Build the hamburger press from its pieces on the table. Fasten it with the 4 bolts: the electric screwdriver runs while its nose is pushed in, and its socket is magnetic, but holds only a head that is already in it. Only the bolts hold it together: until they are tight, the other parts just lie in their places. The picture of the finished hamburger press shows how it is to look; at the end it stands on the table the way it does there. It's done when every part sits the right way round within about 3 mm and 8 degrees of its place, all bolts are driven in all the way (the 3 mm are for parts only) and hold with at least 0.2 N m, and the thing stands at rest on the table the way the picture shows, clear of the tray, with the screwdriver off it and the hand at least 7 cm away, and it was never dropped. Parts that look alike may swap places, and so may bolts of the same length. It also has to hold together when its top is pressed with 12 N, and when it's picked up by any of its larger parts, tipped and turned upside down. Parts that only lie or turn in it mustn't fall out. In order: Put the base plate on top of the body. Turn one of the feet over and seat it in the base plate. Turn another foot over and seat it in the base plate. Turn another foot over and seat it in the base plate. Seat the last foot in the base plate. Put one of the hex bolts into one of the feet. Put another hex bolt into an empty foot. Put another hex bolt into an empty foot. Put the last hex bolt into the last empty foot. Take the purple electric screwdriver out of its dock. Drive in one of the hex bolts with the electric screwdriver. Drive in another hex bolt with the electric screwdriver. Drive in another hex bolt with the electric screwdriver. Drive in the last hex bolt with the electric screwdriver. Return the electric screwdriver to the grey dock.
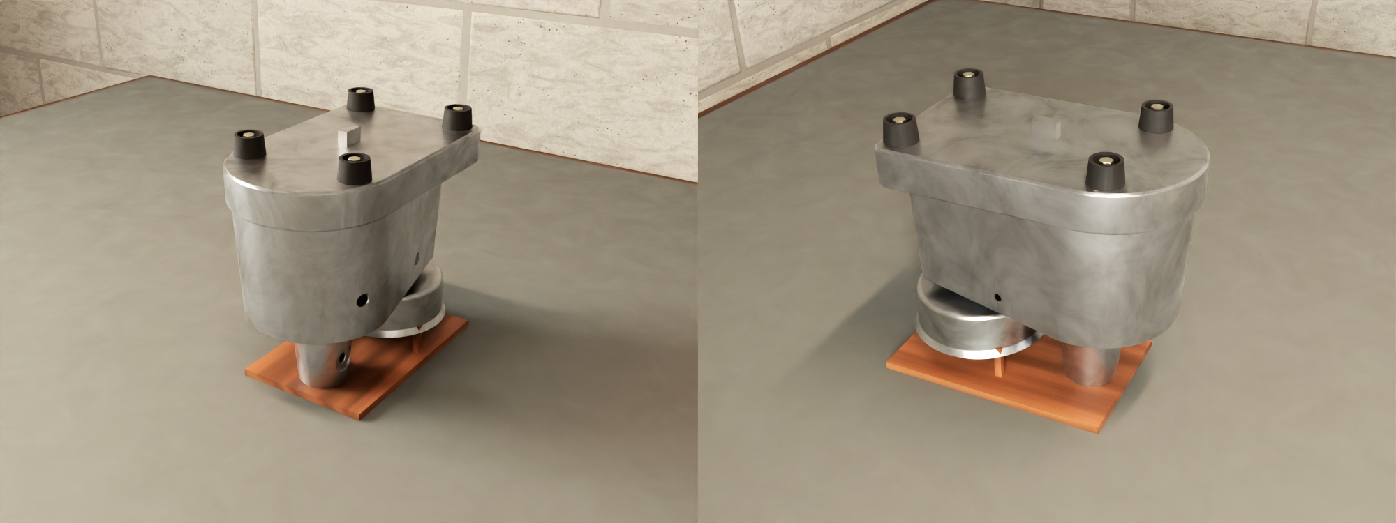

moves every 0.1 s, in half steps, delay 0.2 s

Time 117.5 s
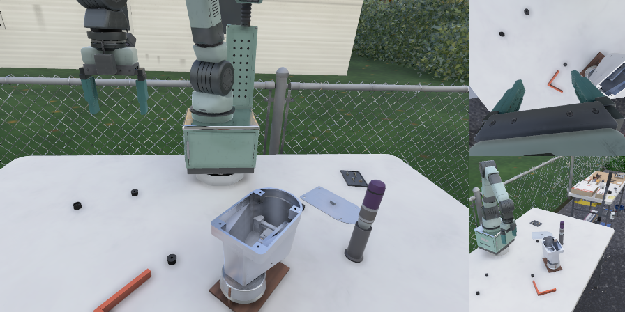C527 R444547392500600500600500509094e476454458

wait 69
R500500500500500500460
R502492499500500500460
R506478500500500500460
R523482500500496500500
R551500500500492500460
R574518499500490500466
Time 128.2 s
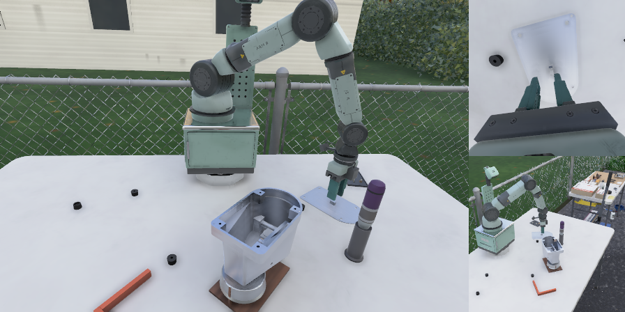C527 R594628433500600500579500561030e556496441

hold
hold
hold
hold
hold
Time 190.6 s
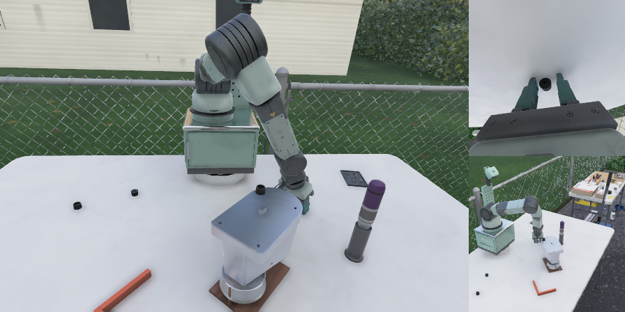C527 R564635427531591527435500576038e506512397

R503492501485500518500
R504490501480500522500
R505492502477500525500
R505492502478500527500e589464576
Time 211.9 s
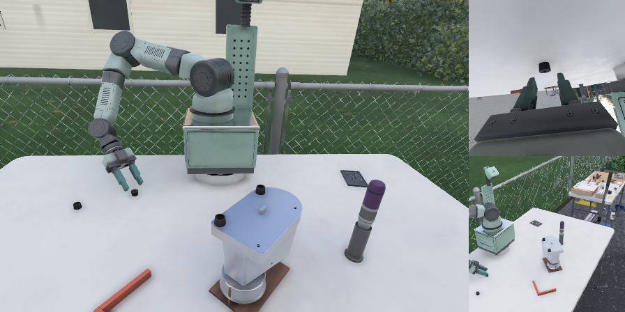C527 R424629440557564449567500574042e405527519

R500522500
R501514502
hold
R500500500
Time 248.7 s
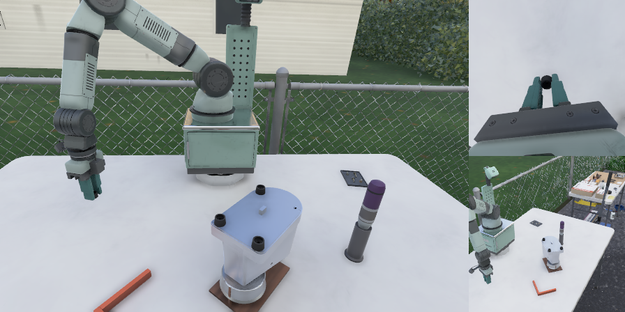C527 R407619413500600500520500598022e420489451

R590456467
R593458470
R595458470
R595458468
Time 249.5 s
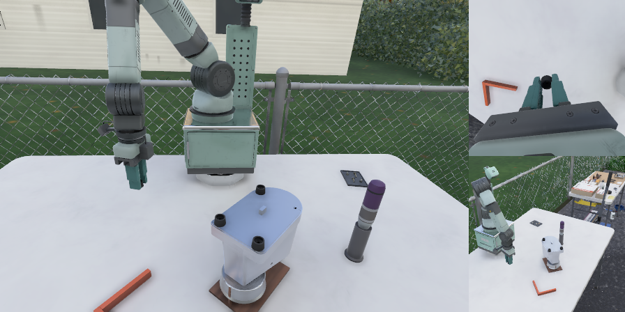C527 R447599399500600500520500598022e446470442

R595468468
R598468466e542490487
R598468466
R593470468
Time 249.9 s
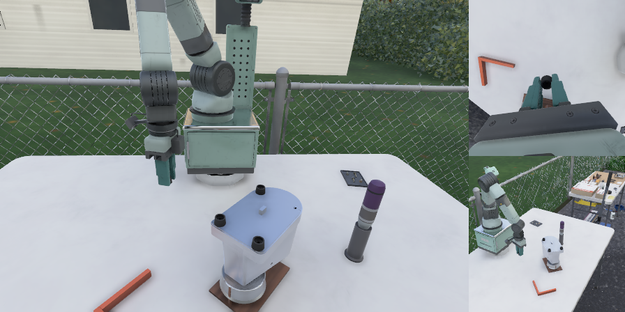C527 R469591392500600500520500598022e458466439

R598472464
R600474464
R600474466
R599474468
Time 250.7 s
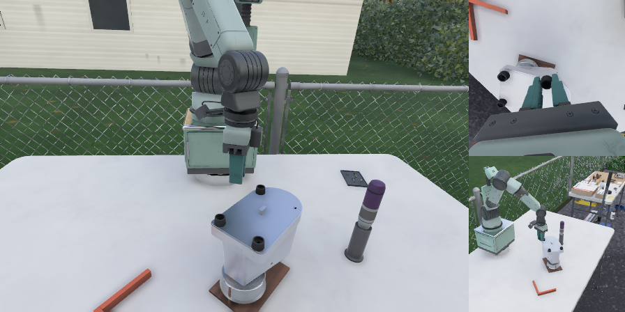C527 R512579377500600500520500598022e478467429

R592510466
R579526471
R557536481
R531540491
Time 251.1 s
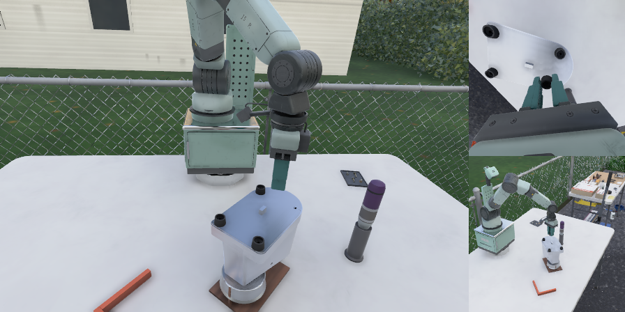C527 R534578370499600500520500598022e488474420

R511536496
R502526499
R498514501
hold
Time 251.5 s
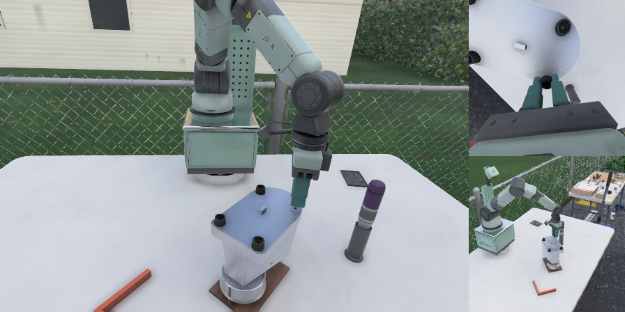C527 R542586367499600500520501598022e494480414

hold
hold
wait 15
R498504501
R498508501
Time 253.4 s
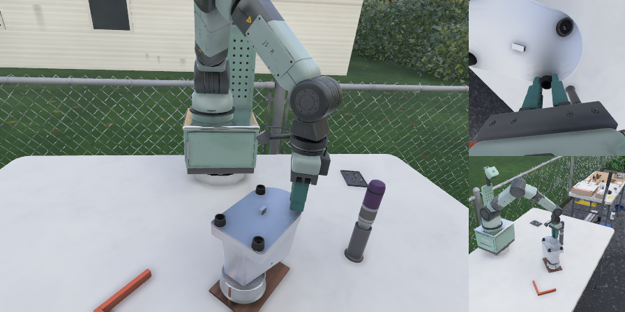C527 R542588367499600499520501598022e495481413

R498508501
hold
R500502500
R500502500
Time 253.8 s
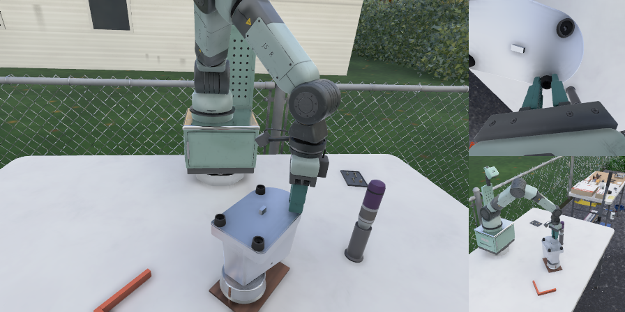C527 R542589367499600499520501598022e495481413

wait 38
R500502500500500500520
hold
hold
hold
R501492502500500500538
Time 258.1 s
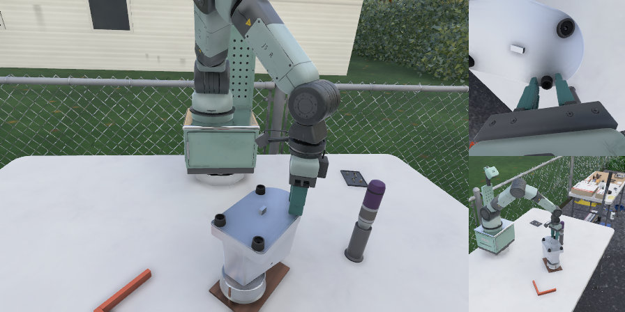C527 R542589367499600499520501598041e495482413

R503472503
R510460511501494502500
R524466530499486504500
R537478550501478508500
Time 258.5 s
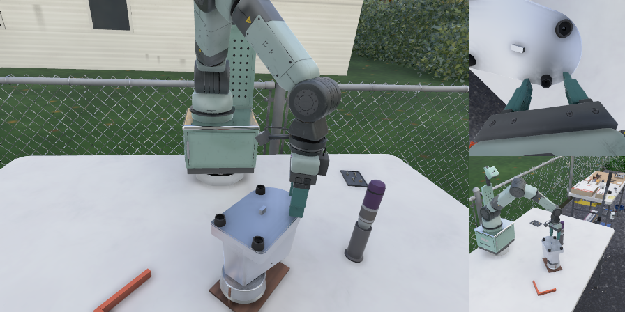C527 R542587368499600499520501598070e494480414

R547490566502470510500
R556500578502468510500
R559504581500470511500
R562510584499472509500
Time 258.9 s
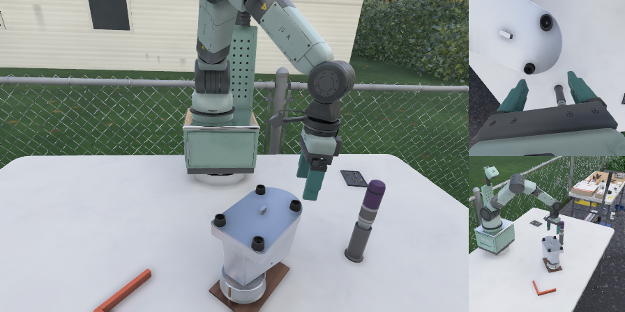C527 R550581378494600499504501600080e499476418

R563516586499474509500
R563518586499476509500e555510510
R562520582500476506500
R561522580500478506500
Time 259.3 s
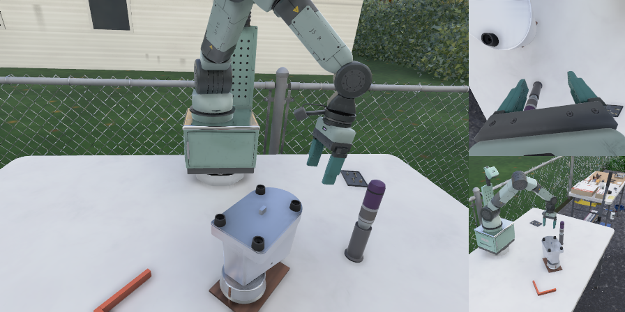C527 R563584396487599497482501598080e511475423

R562522582498478507500
R562522582498478505500
R564522583498480505500
R562524584498480507500
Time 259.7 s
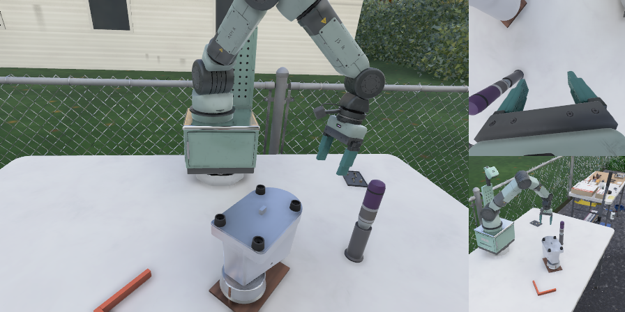C527 R577588414483598493465500594080e524479426

R562526584498478505500
R562528582496478506500
R560528578496480506500
R560528576498480505500
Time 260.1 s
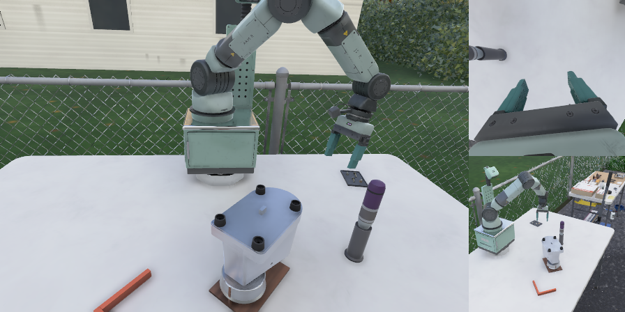C527 R591593433480597488450500587080e540485432

R562530577498480505500
R565534579495478504500
R563536575495476504500
R564538577495474504500
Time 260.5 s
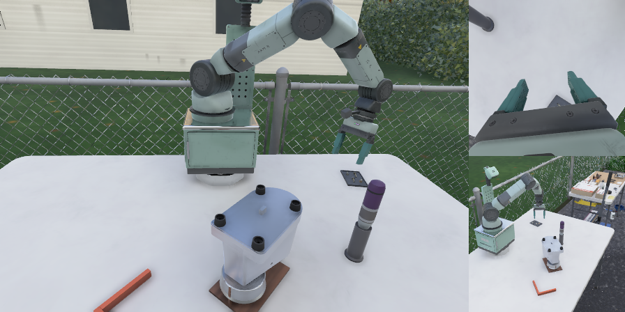C527 R604600450477596482437500578080e555494442

R562538575493474505500
R562540575493472505500
R561540574491470505500
R557542569491470505500
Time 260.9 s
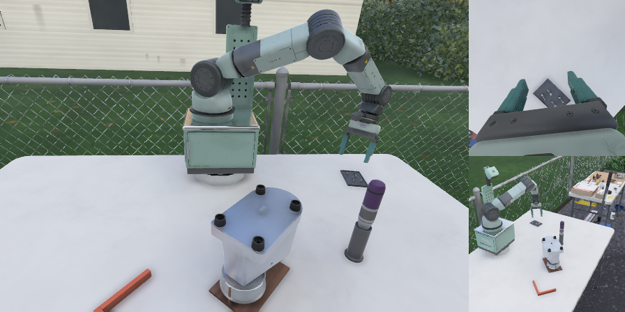C527 R618608467478594474423500564080e569508456

R545540554492474503500
R533538539494480502500
R520534520
R509524507499496498500
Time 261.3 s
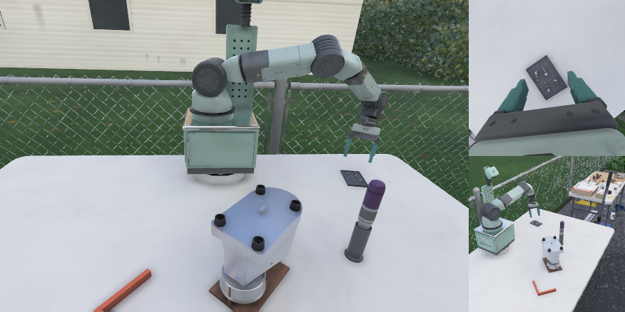C527 R630617482481591464412500547080e577523473

hold
hold
R500500500500500500500
R500500500
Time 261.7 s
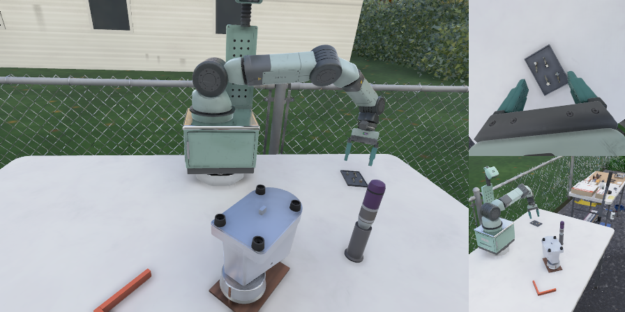C527 R633622485482591461409500542080e579529477

hold
hold
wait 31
R499494498498500501460e500502494
R497482497494498502460
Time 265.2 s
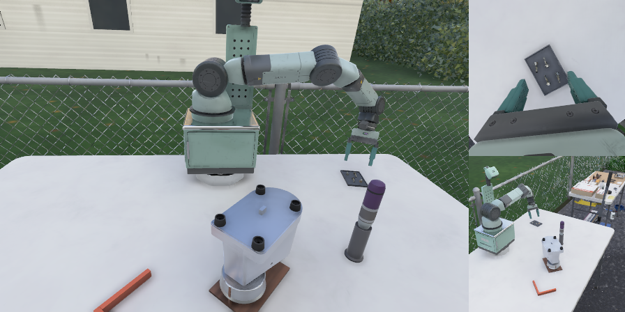C527 R633622485482591461409500542080e579529477

R495482491489494506460
R492496484480488509460
R489512476472486510471
R487522471470484511500
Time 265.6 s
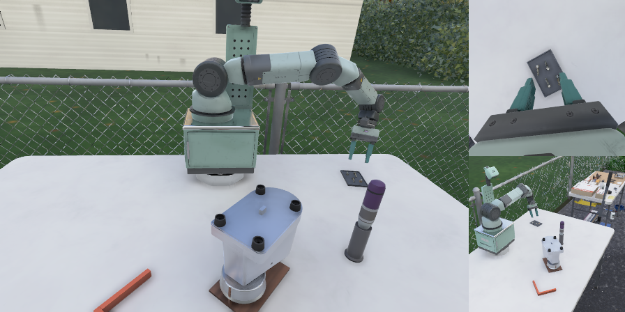C527 R632619483481587455408500539043e579529478

R487526471470484511500
R487528475467484510500
R491528480472486506500
R495524487482490504500
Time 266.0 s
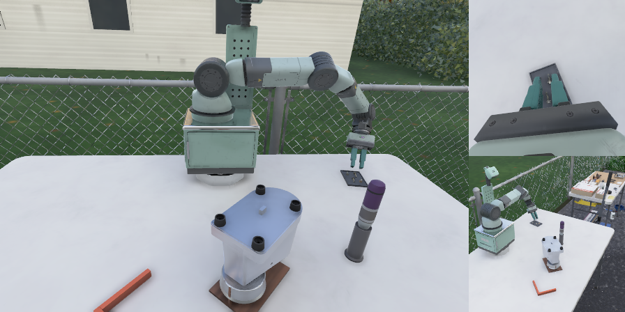C527 R630624477481573434404500527021e579535485

R498520494491496503500
hold
hold
R500500500
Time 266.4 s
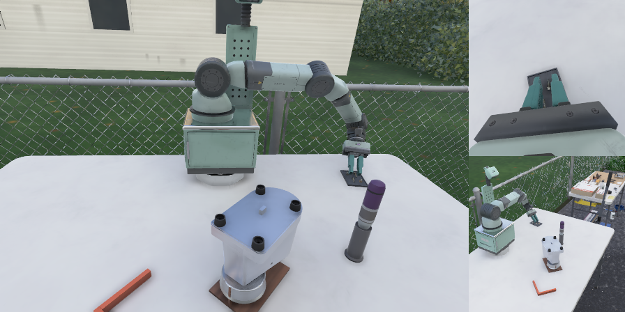C527 R628629475483564425402500522021e579543490

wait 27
R500508500500498500500
R500516500
R498518501
R500514500
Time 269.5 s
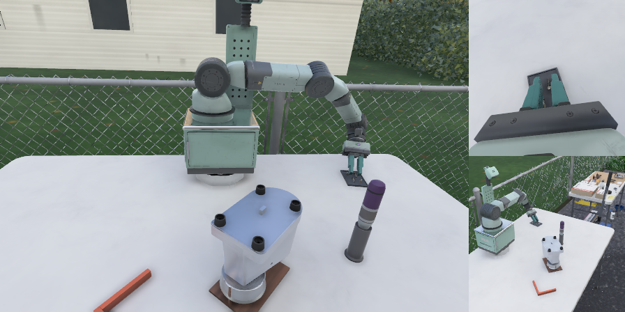C527 R628630475483564425402500521021e579543491

R503510501
R501508502
R500506500
R500504500
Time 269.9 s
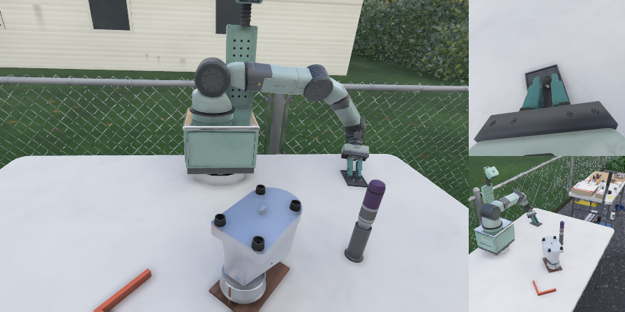C527 R629633475484564425402500521021e579546491

R500502500
R500500500499500498479
hold
R500500500500500500500
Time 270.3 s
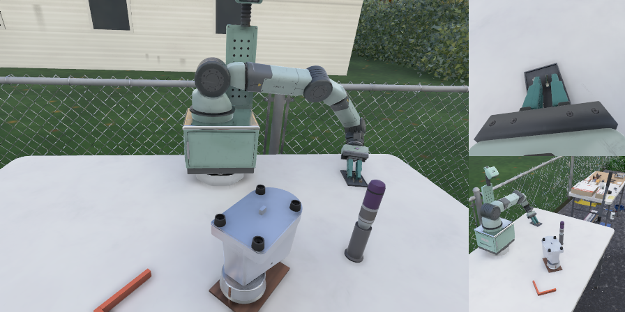C527 R628634475484564425402500521021e579547492

hold
hold
hold
hold
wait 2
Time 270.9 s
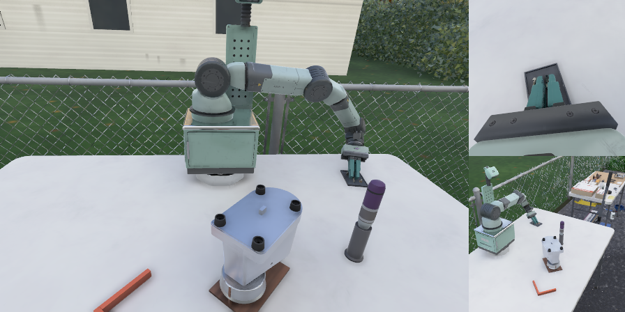C527 R628634475484564425402500521011e579547492

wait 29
R500500500
R500484500
R499462498
R490440484506502498500
R479430467512504498500
R468430448518504498500e488388415
R460434436522504496500
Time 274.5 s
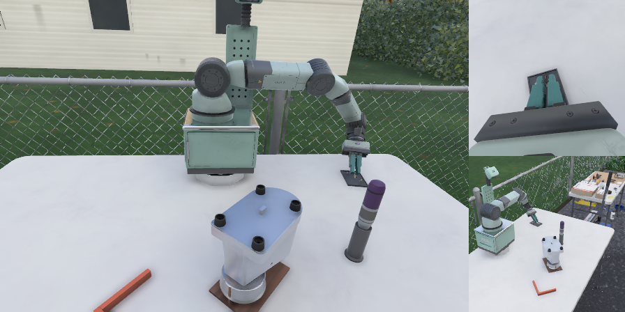C527 R628626474484565426402501521011e579538488

R453442430524506496500
R449450429522506496500
R445454424521506494500
R444460427519504495500
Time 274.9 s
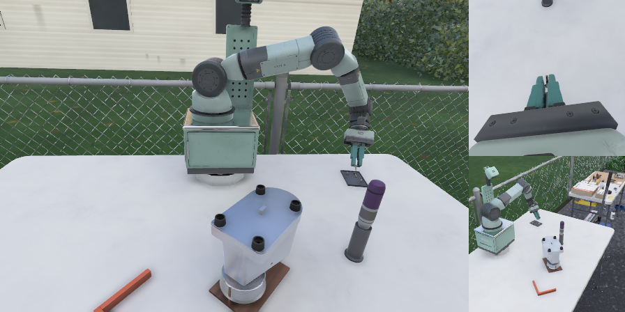C527 R619612461485576437403500524011e574513469

R443462425518504496500
R442462423518504496500
R441462421518504496500
R440464424518504496500
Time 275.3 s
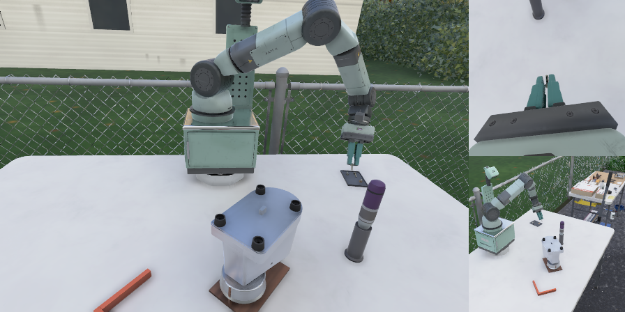C527 R607603444486585450404501527011e561495452

R439466426516504496500e420456444
R439468426516504496500
R438470429515504495500
R435472428515504495500
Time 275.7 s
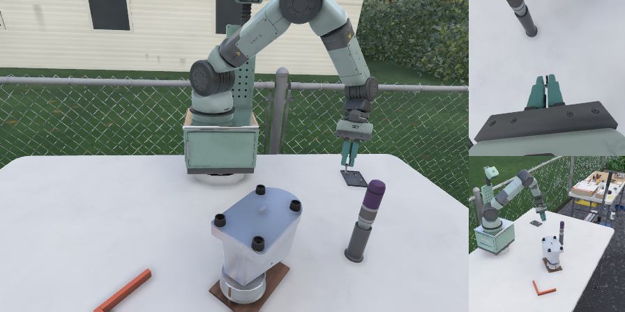C527 R593595427488592462405500530011e543483438

R432474429516504496500
R430476430516504496500
R427474429515502495500
R428474431515502495500
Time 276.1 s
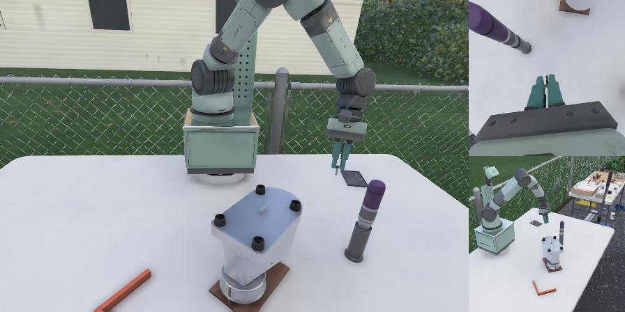C527 R579588411491596474406500533011e525476430

R426474431515504495500
R424476432515504495500
R426478438515504495500
R424480438515504495500
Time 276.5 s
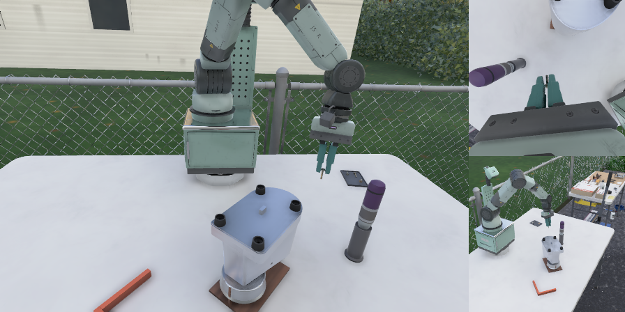C527 R562583396494599485406500535011e506473424

R422482439517504494500e419516476
R420484440517504494500
R419484442517504494500
R415484442516504492500
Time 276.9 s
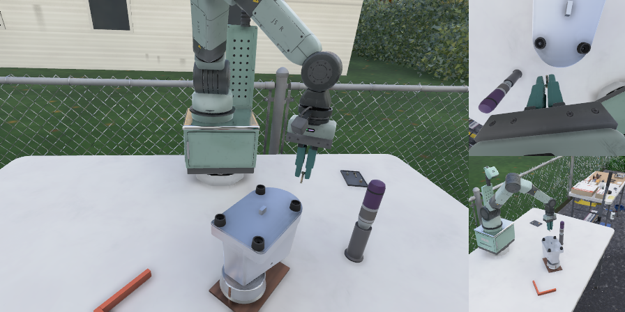C527 R546578382499600498407500538011e489474420

R414484444518504491500
R414486444521504492500
R414492446520504491500
R415498448522504490500
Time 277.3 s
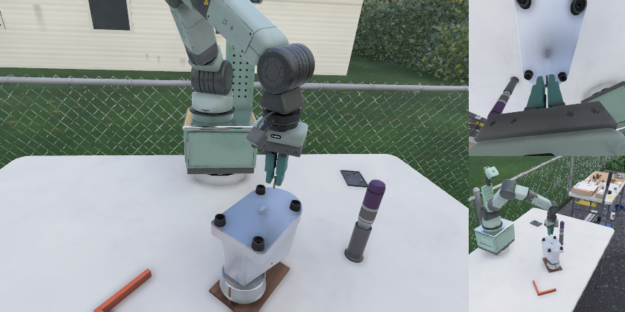C527 R527574369505599511409500541011e473480415

R418506449524506489500
R424514455524506489500
R445524467516504492500
R472532482508502497500
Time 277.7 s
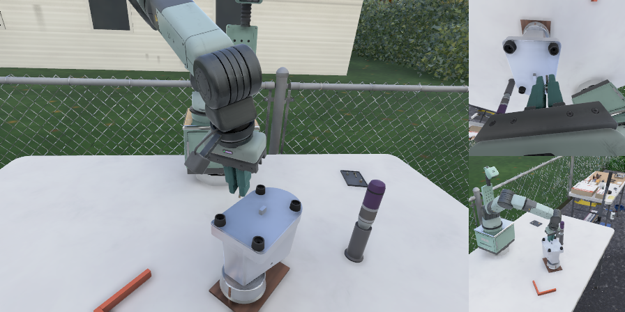C527 R508573357514595527410500544011e463491409

R491532493
R497526497502500499500
R500514500
R500504500500500500500
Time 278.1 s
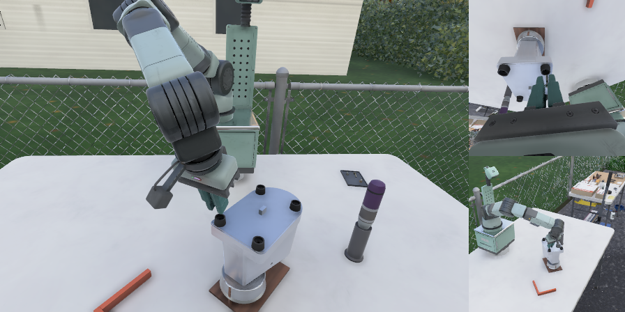C527 R500579353518592535411500546011e460501404

hold
hold
hold
hold
hold
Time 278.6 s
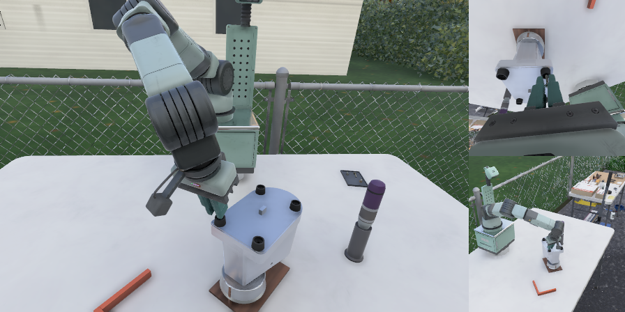C527 R500581352518592535411500546011e460502403

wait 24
R502502499
R502504499
R502506499
R502506499
R500506500
R500504500
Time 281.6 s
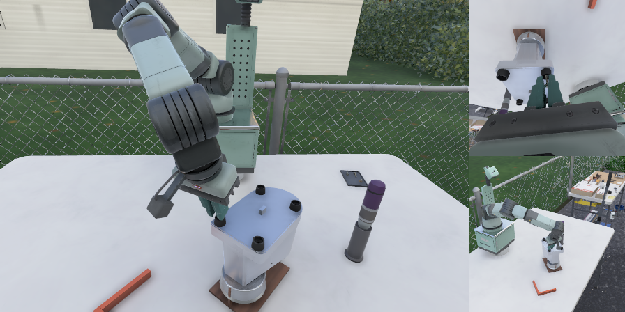C527 R501582352518592535411500546011e460502403

R501502502
R503502503
hold
R501502504
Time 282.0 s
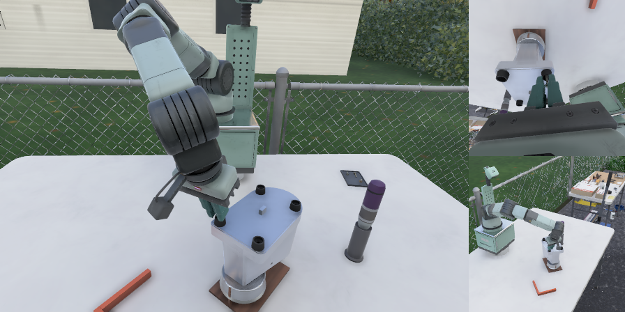C527 R501583352518592535411500546011e460503403

R501500504504500499500
R500500500509500495500
R499502498512500493500
R499502496511500494500
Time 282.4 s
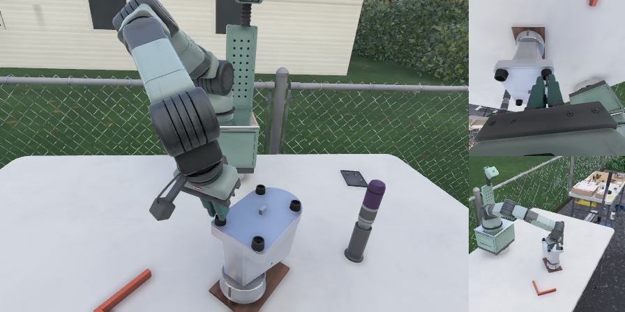C527 R501583353519591537411500545011e460503403

R499502496509500495500
R499502496509500497500
R499502498508500497500
R499502498
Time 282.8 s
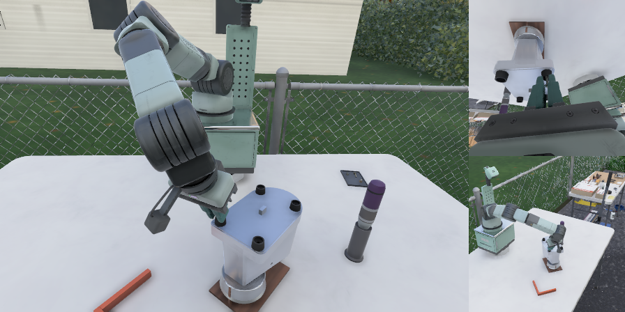C527 R501583352523587544411500546011e461508400

hold
R500504500
R500504500
R500504500
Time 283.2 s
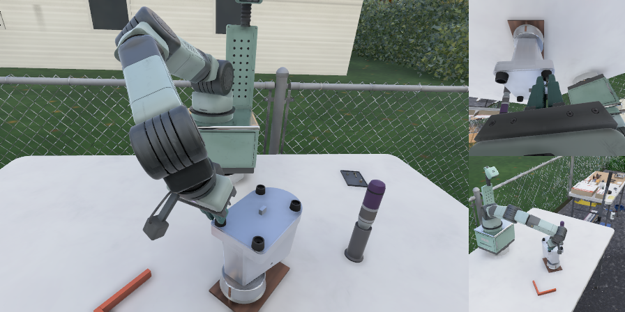C527 R501584352524585546411500546011e461511399

R500504500
R500504500
R497504499
R498504501
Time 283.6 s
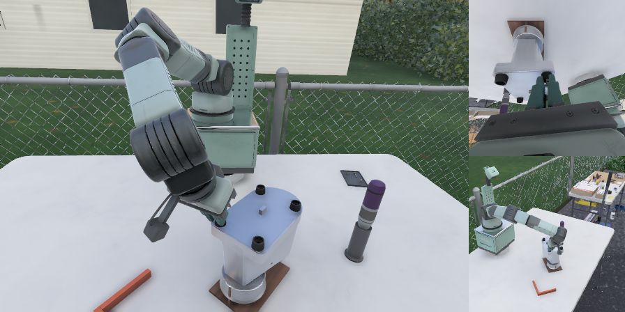C527 R501585352524586546411500546011e461511399

hold
R500502500
R500504500
hold
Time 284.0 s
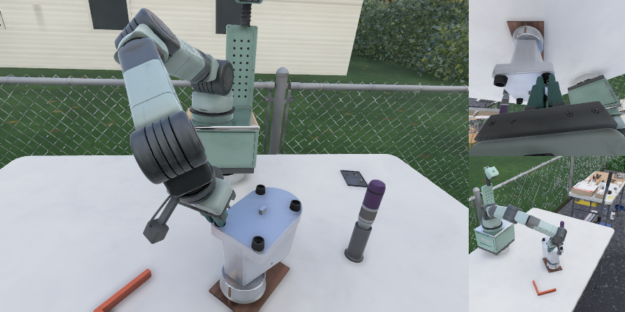C527 R501585352524586546411500546011e461512399

hold
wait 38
R500500500500500500517
hold
hold
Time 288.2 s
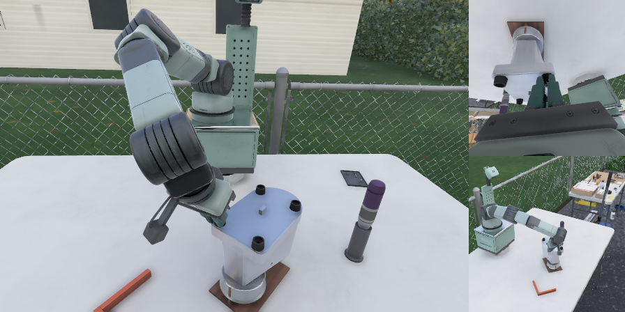C527 R501586352524586546411500546011e461512399

hold
R500498500
R500482500
R503460501500500500489
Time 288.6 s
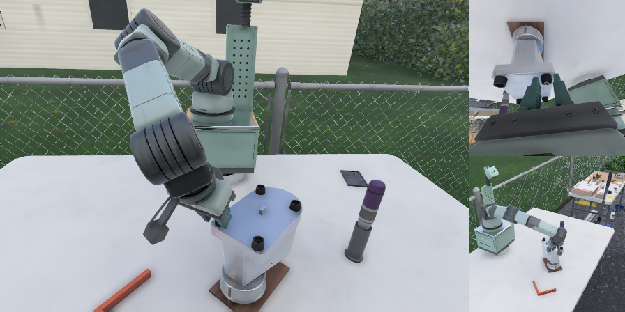C527 R501586352524586546411500546028e461512399

R516450513
R532454531504500499500
R554464548506502498500e496466518
R569480562505502496500
